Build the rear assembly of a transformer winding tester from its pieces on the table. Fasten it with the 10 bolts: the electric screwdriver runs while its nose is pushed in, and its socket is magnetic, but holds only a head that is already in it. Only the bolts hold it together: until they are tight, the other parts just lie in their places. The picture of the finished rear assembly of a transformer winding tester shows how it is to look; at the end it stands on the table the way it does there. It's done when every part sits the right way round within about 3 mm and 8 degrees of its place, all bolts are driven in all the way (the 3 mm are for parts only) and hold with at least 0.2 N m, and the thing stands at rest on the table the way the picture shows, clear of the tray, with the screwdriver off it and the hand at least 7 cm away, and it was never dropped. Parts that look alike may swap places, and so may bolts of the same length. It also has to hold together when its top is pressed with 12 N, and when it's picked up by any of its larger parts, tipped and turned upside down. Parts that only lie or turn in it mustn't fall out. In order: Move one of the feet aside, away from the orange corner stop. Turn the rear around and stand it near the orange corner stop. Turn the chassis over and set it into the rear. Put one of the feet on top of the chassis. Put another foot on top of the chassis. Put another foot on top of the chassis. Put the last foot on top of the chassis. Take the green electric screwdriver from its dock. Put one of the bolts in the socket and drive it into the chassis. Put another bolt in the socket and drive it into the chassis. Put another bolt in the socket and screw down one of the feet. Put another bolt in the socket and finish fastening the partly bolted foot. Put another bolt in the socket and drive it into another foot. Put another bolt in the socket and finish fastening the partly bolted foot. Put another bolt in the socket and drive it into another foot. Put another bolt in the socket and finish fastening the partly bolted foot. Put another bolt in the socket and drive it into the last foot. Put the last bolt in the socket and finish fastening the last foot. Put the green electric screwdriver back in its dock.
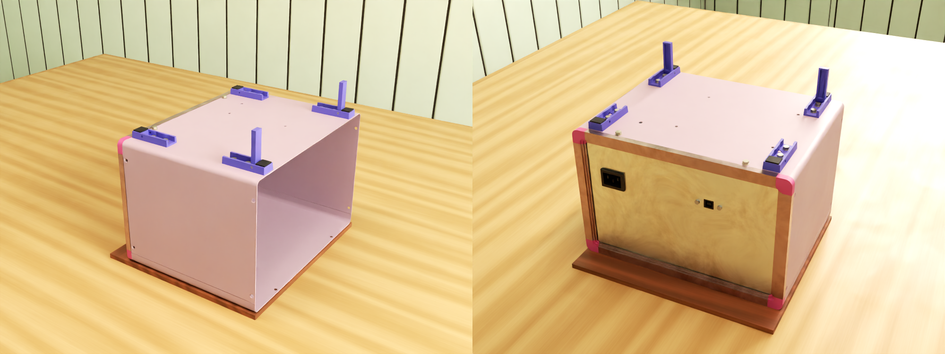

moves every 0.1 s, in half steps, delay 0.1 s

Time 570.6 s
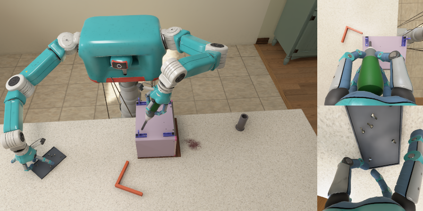C549 R356761388499600501495501400009t500489611i596500609m500511611r404500608e340702459 L499686410465594498431475568028t500523622i521500623m500481622r479500622e565659460

Li461494470m498538469r539494470
Li461494470m498538469r539494470
Li461494470m498538469r539494470
Li461494470m498538470r539494470
Li461494470m498538470r539494470
Li461494470m498538469r539494470
Li461494470m498538469r539494470
Li461494470m498538469r539494470
Li461494470m498538470r539494470
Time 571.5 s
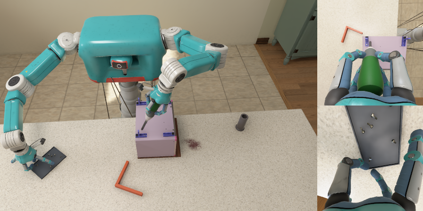C549 R356761388499600501495501400009t500489611i596500609m500511611r404500608e340702459 L499686410465594498431475568028t500523622i521500623m500481622r479500622e565659460

Li461494470m498538470r539494470
Li461494470m498538469r539494470
Li461494470m498538469r539494470
Li461494470m498538469r539494470
Li461494470m498538470r539494470
Li461494470m498538470r539494470
Li461494470m498538469r539494470
Li461494470m498538469r539494470
Li461494470m498538469r539494470
Li461494470m498538470r539494470
Li461494470m498538470r539494470
Li461494470m498538469r539494470
Li461494470m498538469r539494470
Li461494470m498538469r539494470
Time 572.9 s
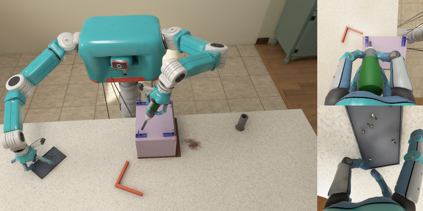C549 R356761388499600501495501400009t500489611i596500609m500511611r404500608e340702459 L499686410465594498431475568028t500523622i521500623m500481622r479500622e565659460

Li461494470m498538470r539494470
Li461494470m498538470r539494470
Li461494470m498538469r539494470
Li461494470m498538469r539494470
Li461494469m498538469r539494470
Li461494470m498538470r539494470
Li461494470m498538470r539494470
Li461494470m498538469r539494470
Li461494470m498538469r539494470
Li461494469m498538469r539494470
Li461494470m498538470r539494471
Li461494470m498538470r539494470
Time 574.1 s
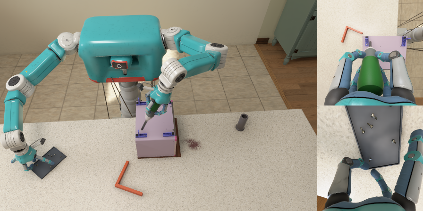C549 R356761388499600501495501400009t500489611i596500609m500511611r404500608e340702459 L499686410465594498431475568028t500523622i521500623m500481622r479500622e565659460

Li461494470m498538469r539494470
Li461494470m498538469r539494470
Li461494469m498538469r539494470
Li461494470m498538470r539494471
Li461494470m498538470r539494470
Li461494470m498538469r539494470
L500496500t500477488i461494470m498538469r539494470
L500496494i461494469m498538469r539494470
L500498492i461494470m498538470r539494471
L500498492i461494470m498538470r539494470
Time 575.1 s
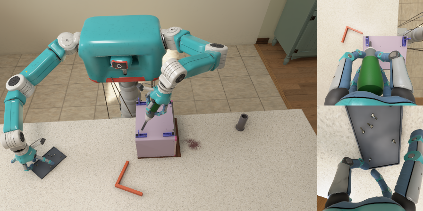C549 R356761388499600501495501400009t500489611i596500609m500511611r404500608e340702459 L499686409465594498431475568028t500523622i521500623m500481622r479500622e564659460

L502498493i461494469m498538469r539494470
L502498493i461494470m498538469r539494470
L499500493i461494469m498538469r539494470
L499504493i461494469m498538469r539494470
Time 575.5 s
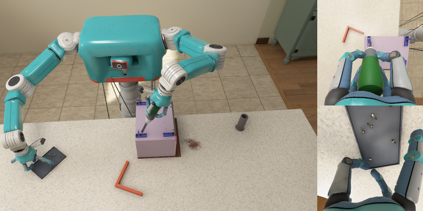C549 R356761388499600501495501400009t500489611i596500609m500511611r404500608e340702459 L499687407465594498431475568028t500523622i521500623m500481622r479500622e563660459

L497504497i461494470m498538470r539494470
L499504501i461494470m498538470r539494470
L497502503i461494469m498538469r539494470
L499500504i461494470m498538469r539494470
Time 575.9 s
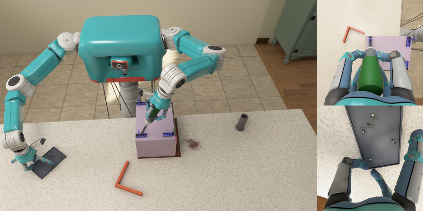C549 R356761388499600501495501400009t500489611i596500609m500511611r404500608e340702459 L499689405465594498431475568028t500523622i521500623m500481622r479500622e562661458

L499498504i461494469m498538469r539494470
L500498503i461494470m498538470r539494470
L500498503i461494470m498538470r539494470
L500500503i461494470m498538470r539494470
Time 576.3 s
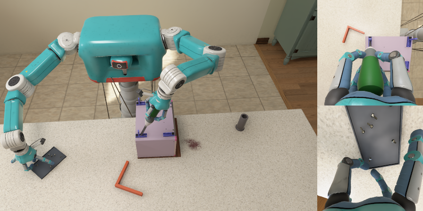C549 R356761388499600501495501400009t500489611i596500609m500511611r404500608e340702459 L499690405465594498431476568028t500523622i521500623m500481622r479500622e563661458

L500494503i461494470m498538470r539494470
Li461494470m498538470r539494470
Li461494470m498538469r539494470
Li461494470m498538470r539494470
